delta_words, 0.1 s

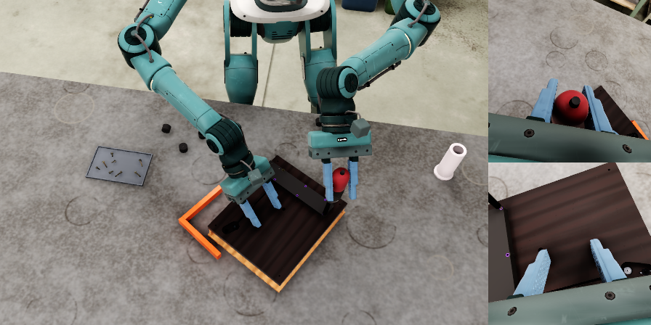R 53 1004 511, 44 78 -45, -71 0 -70, 56. L 189 829 462, 7 67 -74, -100 2 -8, 33. Base. Camera 1830, 0 84 54, 100 0 0

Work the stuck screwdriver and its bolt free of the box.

R left 2 down 19 away 2 tipaway 1 tipleft 1 open 1 L right 2 down 3 near 3 tipaway 0 close 23
